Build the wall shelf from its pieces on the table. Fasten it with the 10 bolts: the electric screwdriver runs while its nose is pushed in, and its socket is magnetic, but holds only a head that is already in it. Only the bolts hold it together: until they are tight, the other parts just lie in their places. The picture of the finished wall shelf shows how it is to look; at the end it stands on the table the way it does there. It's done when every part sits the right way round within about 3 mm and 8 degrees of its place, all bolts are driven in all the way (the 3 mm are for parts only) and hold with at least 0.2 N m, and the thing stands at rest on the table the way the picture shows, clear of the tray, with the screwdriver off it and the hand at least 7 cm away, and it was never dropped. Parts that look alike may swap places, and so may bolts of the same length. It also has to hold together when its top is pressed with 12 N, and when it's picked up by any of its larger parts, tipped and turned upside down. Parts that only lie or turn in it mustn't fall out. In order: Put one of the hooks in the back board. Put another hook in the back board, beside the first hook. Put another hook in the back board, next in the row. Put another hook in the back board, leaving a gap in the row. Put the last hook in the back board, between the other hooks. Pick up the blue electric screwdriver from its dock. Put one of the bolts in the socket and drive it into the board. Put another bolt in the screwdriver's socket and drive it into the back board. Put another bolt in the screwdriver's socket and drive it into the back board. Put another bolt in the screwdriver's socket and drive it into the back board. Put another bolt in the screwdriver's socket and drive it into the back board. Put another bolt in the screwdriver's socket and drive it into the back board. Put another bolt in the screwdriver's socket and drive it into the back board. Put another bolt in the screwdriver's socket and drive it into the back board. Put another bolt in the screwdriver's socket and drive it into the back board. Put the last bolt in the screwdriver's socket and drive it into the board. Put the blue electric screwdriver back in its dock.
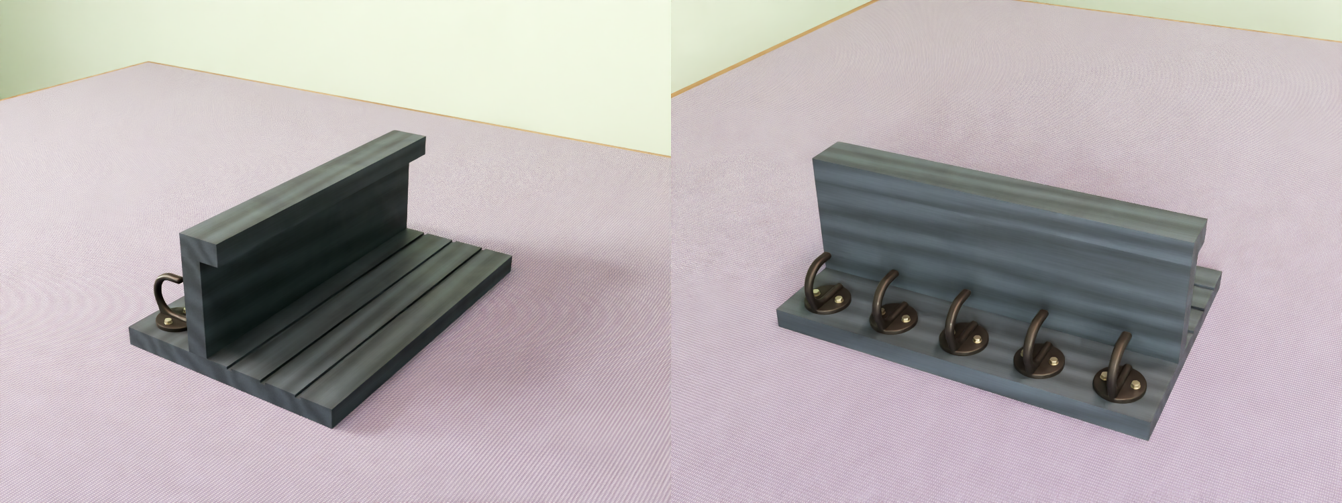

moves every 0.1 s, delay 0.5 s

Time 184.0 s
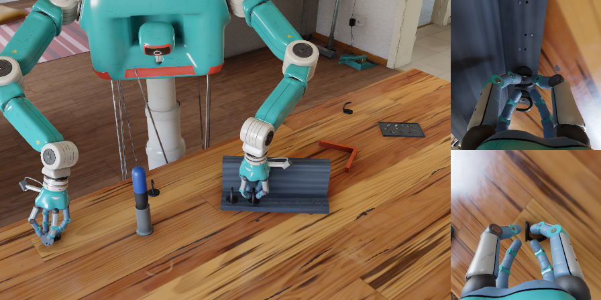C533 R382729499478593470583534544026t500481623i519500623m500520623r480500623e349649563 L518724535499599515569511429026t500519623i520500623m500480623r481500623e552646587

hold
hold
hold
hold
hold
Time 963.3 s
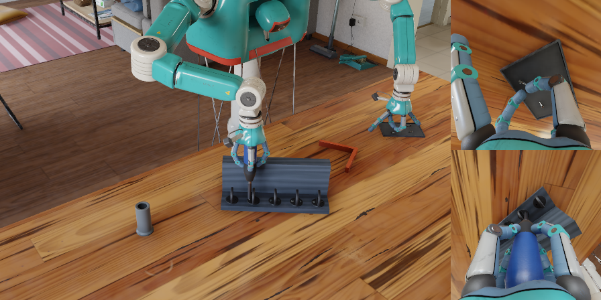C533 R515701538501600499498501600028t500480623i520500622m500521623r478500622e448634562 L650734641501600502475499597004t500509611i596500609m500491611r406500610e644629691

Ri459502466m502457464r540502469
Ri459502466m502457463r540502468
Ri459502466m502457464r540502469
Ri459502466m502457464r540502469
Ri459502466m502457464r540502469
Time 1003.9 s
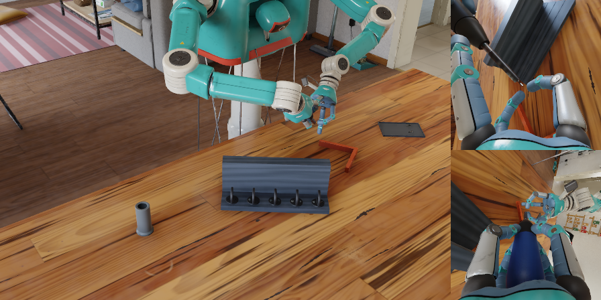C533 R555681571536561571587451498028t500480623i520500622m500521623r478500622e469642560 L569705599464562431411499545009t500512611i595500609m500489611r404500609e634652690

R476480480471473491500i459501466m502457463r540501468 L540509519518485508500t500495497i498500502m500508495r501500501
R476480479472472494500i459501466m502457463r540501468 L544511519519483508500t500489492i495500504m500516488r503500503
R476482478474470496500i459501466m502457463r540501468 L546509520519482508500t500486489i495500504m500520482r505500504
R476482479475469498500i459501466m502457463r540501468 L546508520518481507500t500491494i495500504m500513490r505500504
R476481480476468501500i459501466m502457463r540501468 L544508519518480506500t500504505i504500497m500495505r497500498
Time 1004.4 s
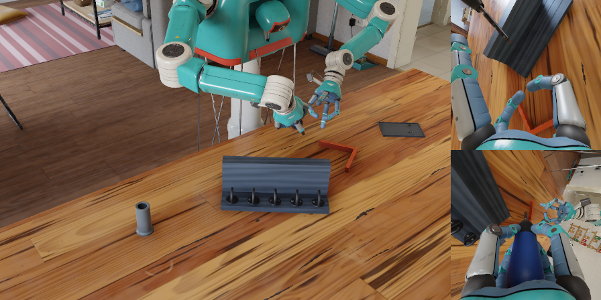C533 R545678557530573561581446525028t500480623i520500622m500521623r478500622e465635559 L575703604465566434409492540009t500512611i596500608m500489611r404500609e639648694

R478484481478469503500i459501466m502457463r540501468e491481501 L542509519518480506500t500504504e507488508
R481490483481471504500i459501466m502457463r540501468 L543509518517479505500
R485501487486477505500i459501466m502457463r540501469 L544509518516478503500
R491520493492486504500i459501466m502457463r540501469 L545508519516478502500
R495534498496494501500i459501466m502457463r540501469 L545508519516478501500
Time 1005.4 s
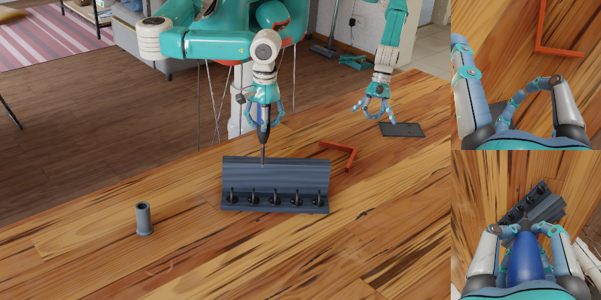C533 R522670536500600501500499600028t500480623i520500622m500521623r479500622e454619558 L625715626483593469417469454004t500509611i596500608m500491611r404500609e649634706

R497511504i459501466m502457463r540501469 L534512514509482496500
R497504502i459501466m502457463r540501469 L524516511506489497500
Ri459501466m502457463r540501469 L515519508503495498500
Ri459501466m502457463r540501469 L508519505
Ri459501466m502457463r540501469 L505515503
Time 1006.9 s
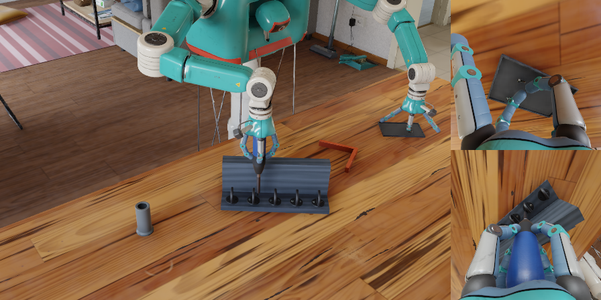C533 R521694538500600500498500600028t500480623i520500622m500521623r479500622e453630560 L662734641499600500462499407004t500509611i596500608m500491611r404500609e644642700

Ri459501466m502457463r540501469
Ri459501466m502457463r540501469
Ri459501466m502457463r540501469
Ri459501466m502457463r540501469
Ri459501466m502457463r540501469
Ri459501466m502457463r540501469
Ri459501466m502457463r540501469
Ri459501466m502457463r540501469
Ri459501466m502457463r540501469
Ri459501466m502457463r540501469
Ri459501466m502457463r540501469
Ri459501466m502457463r540501469
Ri459501466m502457463r540501469
Ri459501466m502457463r540501469
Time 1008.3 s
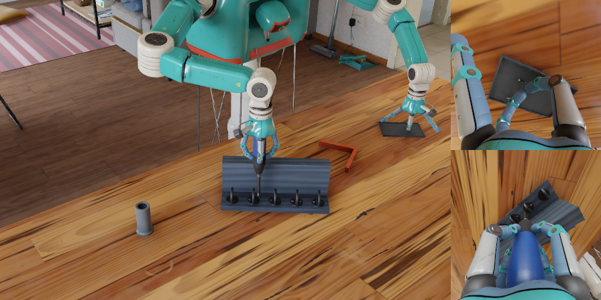C533 R521694538500600500498500600028t500480623i520500622m500521623r479500622e453630560 L662734641499600500462499407004t500509611i596500608m500491611r404500609e644642700

Ri459501466m502457463r540501469
Ri459501466m502457463r540501469
Ri459501466m502457463r540501469
Ri459501466m502457463r540501469
Ri459501466m502457463r540501469
Ri459501466m502457463r540501469
Ri459501466m502457463r540501469
Ri459501466m502457463r540501469
R499497501i459501466m502457463r540501469
R497498500i459501466m502457463r540501469
R496499500i459501466m502457463r540501469
R498500500i459501466m502457463r540501469
R499500501i459501466m502457463r540501469
R499500501i459501466m502457463r540501469
R499499501i459501466m502457463r540501469
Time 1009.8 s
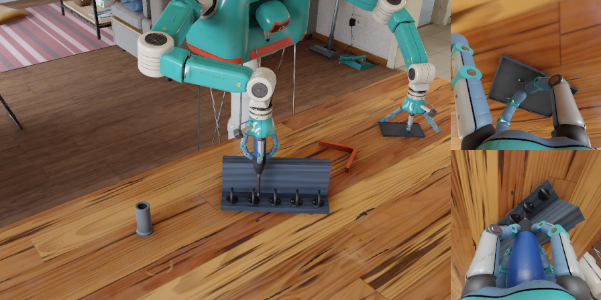C533 R521694538500600500498500600028t500480623i520500622m500521623r479500622e453630560 L662734641499600500462499407004t500509611i596500608m500491611r404500609e644642700

Ri459501466m502457463r540501469
R499498500i459501466m502457463r540501469
Ri459501466m502457463r540501469
Ri459501466m502457463r540501469
R500497501i459501466m502457463r540501469
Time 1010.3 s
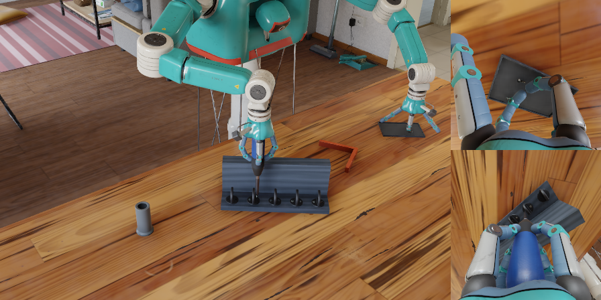C533 R520696538500600500498500600028t500480623i520500622m500521623r479500622e452630560 L662734641499600500462499407004t500509611i596500608m500491611r404500609e644642700

Ri459501466m502457463r540501469
R500497501499500500500i459501466m502457463r540501469
Ri459501466m502457463r540501469
R499496501i459501466m502457463r540501469
Ri459501466m502457463r540501469
Ri459501466m502457463r540501469
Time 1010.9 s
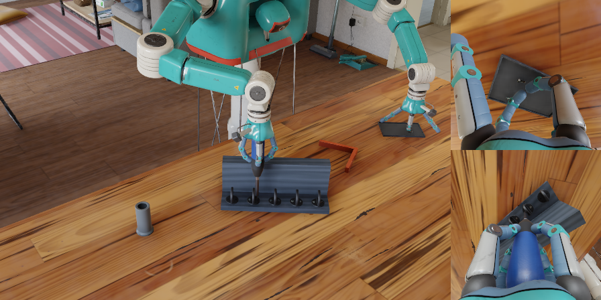C533 R520696537500600501498499600028t500480623i520500622m500521623r479500622e452631560 L662734641499600500462499407004t500509611i596500608m500491611r404500609e644642700

Ri459501466m502457463r540501469
Ri459501466m502457463r540501469
Ri459501466m502457463r540501469
Ri459501466m502457463r540501469
Ri459501466m502457463r540501469
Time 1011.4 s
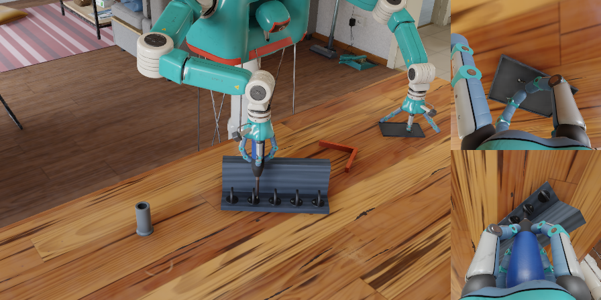C533 R520696538500600500498500600028t500480623i520500622m500521623r479500622e452630560 L662734641499600500462499407004t500509611i596500608m500491611r404500609e644642700

Ri459501466m502457463r540501469
Ri459501466m502457463r540501469
Ri459501466m502457463r540501469
Ri459501466m502457463r540501469
Ri459501466m502457463r540501469
Ri459501466m502457463r540501469
Ri459501466m502457463r540501469
Ri459501466m502457463r540501469
Ri459501466m502457463r540501469
Ri459501466m502457463r540501469
Ri459501466m502457463r540501469
Ri459501466m502457463r540501469
R500498501i459501466m502457463r540501469
R500500501i459501466m502457463r540501469
R500501501i459501466m502457463r540501469
R500501501i459501466m502457463r540501469
R500501501i459501466m502457463r540501469
R499501501i459501466m502457463r540501469
R500501502i459501466m502457463r540501469
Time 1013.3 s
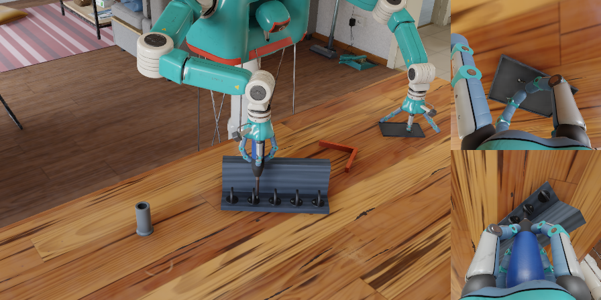C533 R520696538500600500498500600028t500480623i520500622m500521623r479500622e452631560 L662734641499600500462499407004t500509611i596500608m500491611r404500609e644642700

R500501502i459501466m502457463r540501469
R500499501i459501466m502457463r540501469
Ri459501466m502457463r540501469
Ri459501466m502457463r540501469
Ri459501466m502457463r540501469
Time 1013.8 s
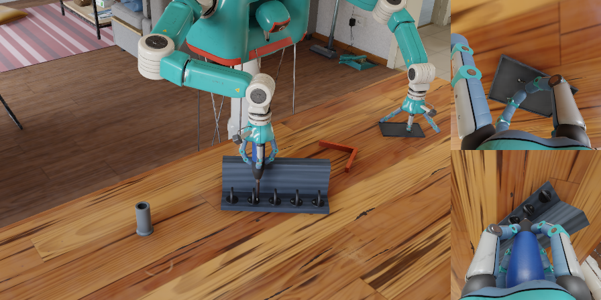C533 R520698538500600500498500600028t500480623i520500622m500521623r479500622e453632560 L662734641499600500462499407004t500509611i596500608m500491611r404500609e644642700

Ri459501466m502457463r540501469
Ri459501466m502457463r540501469
Ri459501466m502457463r540501469
Ri459501466m502457463r540501469
Ri459501466m502457463r540501469
R499498501i459501466m502457463r540501469
Ri459501466m502457463r540501469
R499499501i459501466m502457463r540501469
R499500501i459501466m502457463r540501469
R499502501i459501466m502457463r540501469
R499503500i459501466m502457463r540501469
R498503500i459501466m502457463r540501469
R498503501i459501466m502457464r540501469
R499503501i459501466m502457464r540501469
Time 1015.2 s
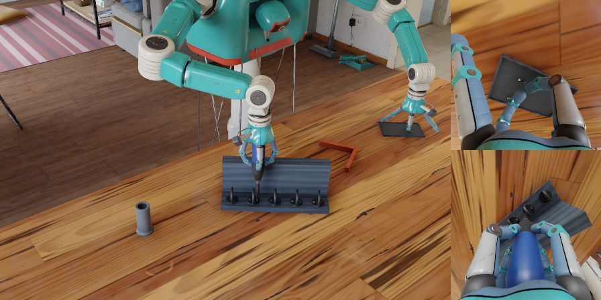C533 R520700538500600500498500600028t500480623i520500622m500521623r479500622e453632560 L662734641499600500462499407004t500509611i596500608m500491611r404500609e644642700

R499503501i459501466m502457463r540501469
R499503501i459501466m502457463r540501469
R499504501i459501466m502457464r540501469
R499505501i459501466m502457464r540501469
Ri459501466m502457464r540501469
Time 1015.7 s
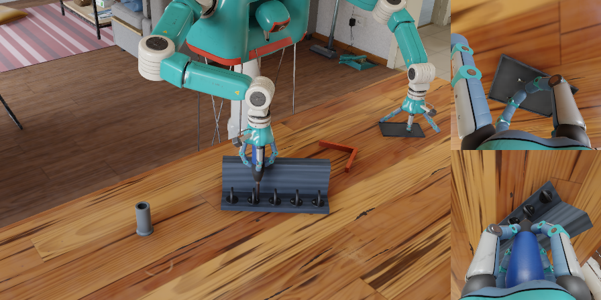C533 R520700538500600499498501600028t500480623i520500622m500521623r479500622e453633560 L662734641499600500462499407004t500509611i596500608m500491611r404500609e644642700

Ri459501466m502457464r540501469
Ri459501466m502457464r540501469
Ri459501466m502457464r540501469
Ri459501466m502457464r540501469
Ri459501466m502457464r540501469
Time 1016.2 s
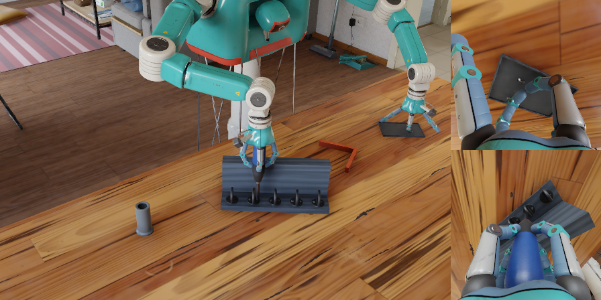C533 R521701538500600499498501600028t500480623i520500622m500521623r479500622e453633560 L662734641499600500462499407004t500509611i596500608m500491611r404500609e644642700

Ri459501466m502457464r540501469
Ri459501466m502457464r540501469
Ri459501466m502457464r540501469
Ri459501466m502457464r540501469
Ri459501466m502457464r540501469
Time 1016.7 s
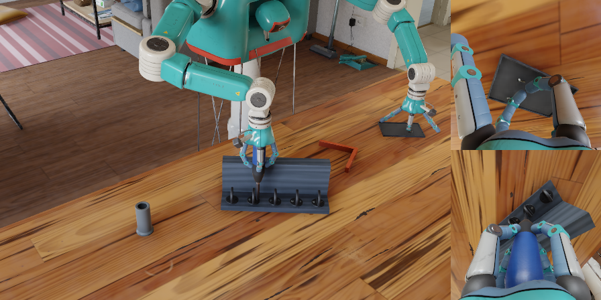C533 R521701538500600499498501600028t500480623i520500622m500521623r479500622e453633560 L662734641499600500462499407004t500509611i596500608m500491611r404500609e644642700

Ri459501466m502457464r540501469
Ri459501466m502457464r540501469
Ri459501466m502457464r540501469
Ri459501466m502457464r540501469
Ri459501466m502457463r540501469
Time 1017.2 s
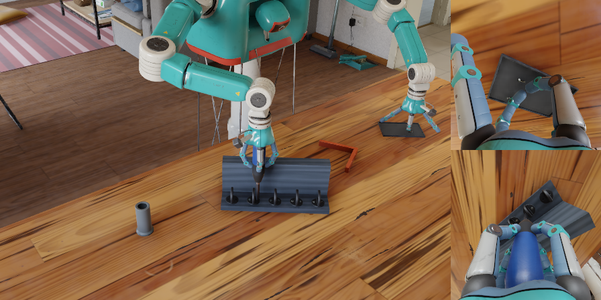C533 R521701538500600499498501600028t500480623i520500622m500521623r479500622e453633560 L662734641499600500462499407004t500509611i596500608m500491611r404500609e644642700

Ri459501466m502457463r540501469
Ri459501466m502457464r540501469
Ri459501466m502457464r540501469
Ri459501466m502457464r540501469
Ri459501466m502457464r540501469
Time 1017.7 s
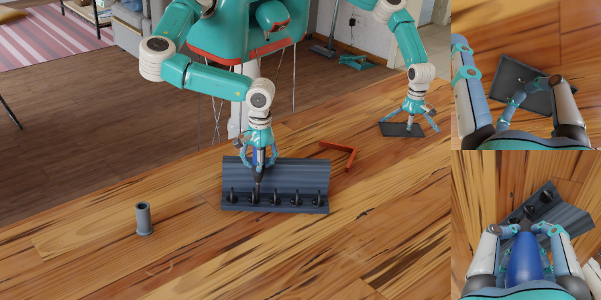C533 R521701538500600499498501600028t500480623i520500622m500521623r479500622e453633560 L662734641499600500462499407004t500509611i596500608m500491611r404500609e644642700

Ri459501466m502457464r540501469
Ri459501466m502457464r540501469
Ri459501466m502457463r540501469
Ri459501466m502457463r540501469
Ri459501466m502457464r540501469 L500498500
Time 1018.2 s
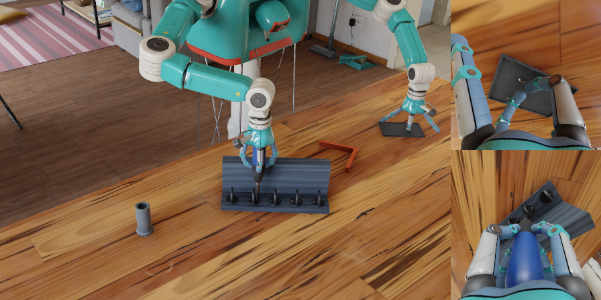C533 R521701538500600500498500600028t500480623i520500622m500521623r479500622e453633560 L662734641499600500462499407004t500509611i596500608m500491611r404500609e644642700

Ri459501466m502457464r540501469 L501500499500501500500
Ri459501466m502457464r540501469 L502501499500502500500
Ri459501466m502457463r540501469 L502503500500503500500
Ri459501466m502457464r540501469 L502503500500503500500
Ri459501466m502457464r540501469 L501503500500502500500
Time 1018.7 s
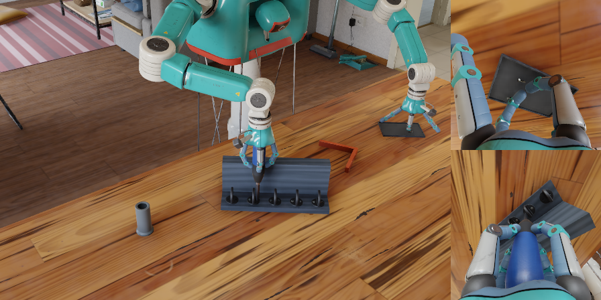C533 R521701538500600500498500600028t500480623i520500622m500521623r478500622e453633560 L662734641499600500462499407004t500509611i596500608m500491611r404500609e644642700

Ri459501466m502457464r540501469 L501503499
Ri459501466m502457464r540501469 L500503499500501500500
Ri459501466m502457464r540501469 L499503499
Ri459501466m502457464r540501469 L500502500
Ri459501466m502457464r540501469 L500501501
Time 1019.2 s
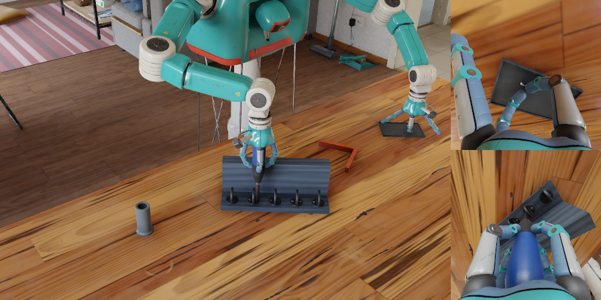C533 R521701538500600500498500600028t500480623i520500622m500521623r478500622e453633560 L664736641498600500458499409004t500509611i596500608m500491611r404500609e643644699

Ri459501466m502457464r540501469 L500501501
Ri459501466m502457464r540501469 L499501500
R500498500i459501466m502457464r540501469 L500499500
R500498500i459501466m502457463r540501469
Ri459501466m502457463r540501469 L499499500
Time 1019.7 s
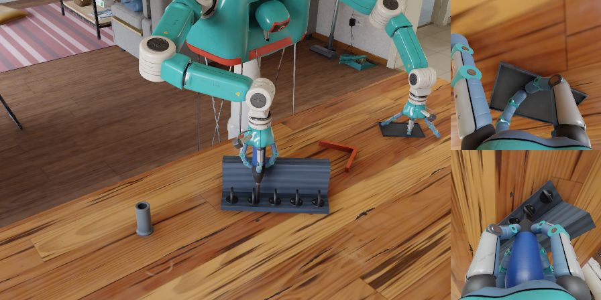C533 R521701538500600500498500600028t500480623i520500622m500521623r478500622e453633560 L664738641498600500457499410004t500509611i596500608m500491611r404500609e642646698

Ri459501466m502457464r540501469 Lt500501501
Ri459501466m502457464r540501469
Ri459501466m502457464r540501469 Lm500499501
Ri459501466m502457464r540501469
Ri459501466m502457464r540501469 Lt500501501
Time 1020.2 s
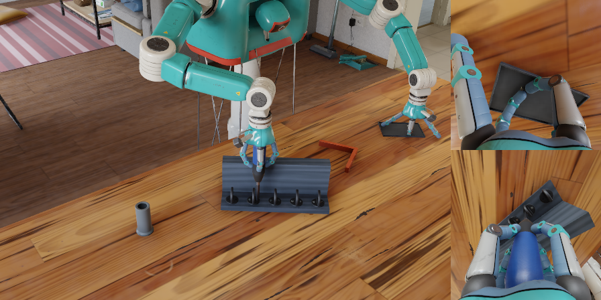C533 R521701538500600500498500600028t500480623i520500622m500521623r478500622e454633560 L664738641498600500457499410003t500508611i596500608m500491611r404500609e641646697

Ri459501466m502457463r540501468
Ri459501466m502457463r540501468
Ri459501466m502457464r540501469
Ri459501466m502457464r540501469 L499500501
Ri459501466m502457464r540501469 Lt500496501m500504501
Ri459501466m502457463r540501468 Lm500505500
Ri459501466m502457463r540501468 L500501501t500495500
Ri459501466m502457464r540501469 Lt500499499m500502498
Ri459501466m502457464r540501469 L500501501t500498497i498500502m500505496r502500501
Ri459501466m502457464r540501469 Li495500504r504500503
Ri459501466m502457463r540501468 L500499501t500498498i494500505r505500504
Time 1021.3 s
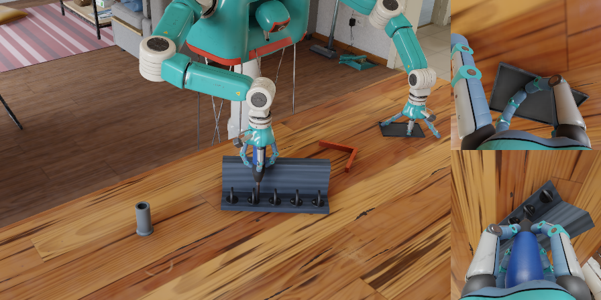C533 R521701538500600500498500600028t500480623i520500622m500521623r478500622e454633560 L664738641498600500457499410002t500508611i596500608m500492611r404500609e642646698

Ri459501466m502457463r540501468 L499496501i494500504r504500503
Ri459501466m502457464r540501469 L500494500i495500504r504500503
Ri459501466m502457464r540501469 L501492500i494500504r504500503
Ri459501466m502457464r540501469 L501490501t500497498i494500504
Ri459501466m502457463r540501468 L501490501
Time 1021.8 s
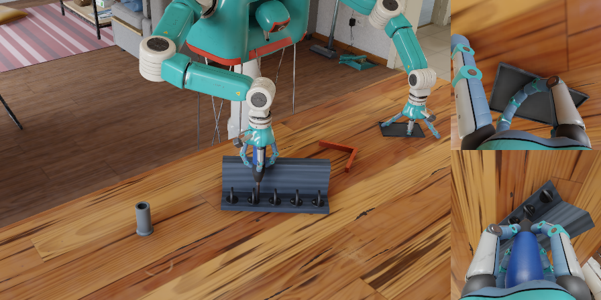C533 R521701538500600500498500600028t500480623i520500622m500521623r478500622e454633560 L664739641498600500457499410000t500506610i595500610m500494610r407500612e641646697

Ri459501466m502457463r540501468 L500492501i495500503
Ri459501466m502457464r540501469 Li495500503
Ri459501466m502457464r540501469 Lr499500499
Ri459501466m502457464r540501469
Ri459501466m502457463r540501468
